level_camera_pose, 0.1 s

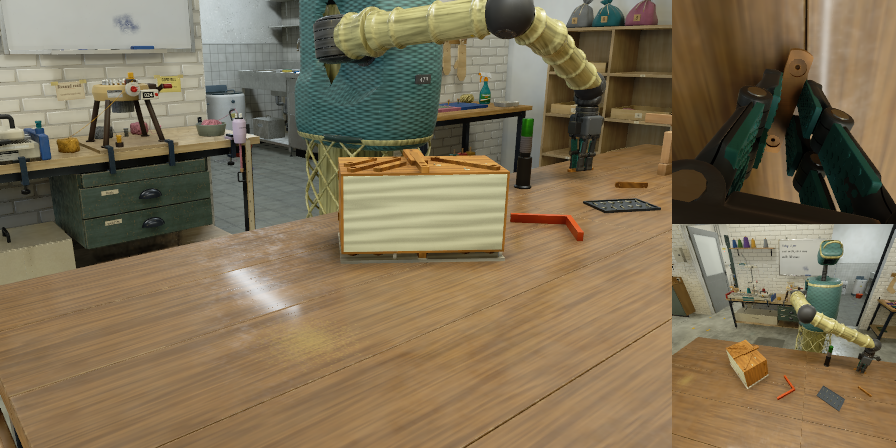R 738 344 1760, 0 100 0, 32 0 -95, 15. Base. Camera 387, 0 29 96, 100 1 0
R684586690500600500532500405015 B500500500

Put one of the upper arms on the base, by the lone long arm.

R682578687501600501525500403000
